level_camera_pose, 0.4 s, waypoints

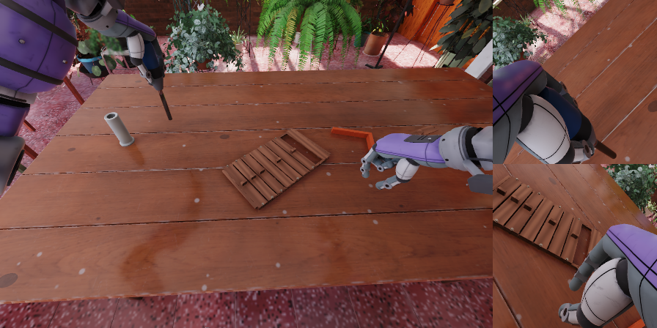R 276 342 246, 0 100 1, -53 -1 85, 9, tips 15 30 124, 15 64 125, 7 44 74, -10 40 66. L -223 223 466, 2 100 -4, -23 -4 -97, 26, tips 18 -27 124, 21 -69 125, 4 -67 124, -12 -65 122. Base. Head 13 50. Camera 475, 0 77 64, 100 0 0
R569586311500600501447499585009t500500500i500500500m500500500r500500500 L444556367502600496477496403026t500500500i500500500m500500500r500500500 B500500500 E500500

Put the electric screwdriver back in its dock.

R569586311500600501447500585009t500501500i500499500 L407553374503600496498496400011t502466486i499520494m501508497 E499500
